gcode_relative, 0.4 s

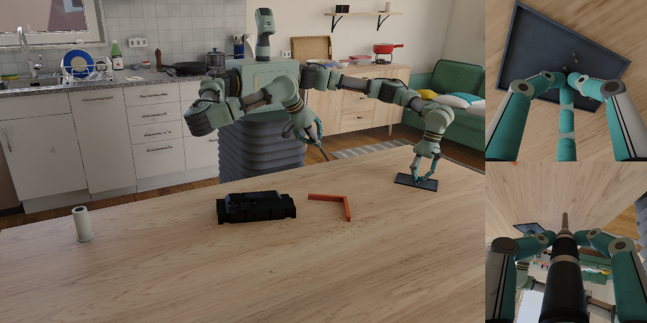R 443 -5 197, 0 57 -82, -97 21 15, 24, tips 0 -21 146, 17 8 145, -17 8 145. L 567 400 18, 0 -21 -98, 2 -98 21, 4, tips 0 11 147, 9 -4 146, -8 -4 146. Base. Camera 1375 -708 625, -83 38 -41, 41 91 -1

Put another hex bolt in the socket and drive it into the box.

T1 G91 G1 X0.0 Y0.0 Z0.0 A0.0 B0.0 C0.0 S8.8
T2 G91 G1 X-0.3 Y1.0 Z-0.2 A0.0 B0.0 C0.0 S0.0
T2 M100 (thumb) 0.0 -5.6 -1.6
T2 M100 (index) -7.3 4.0 -3.0
T2 M100 (middle) 6.7 4.8 -3.1
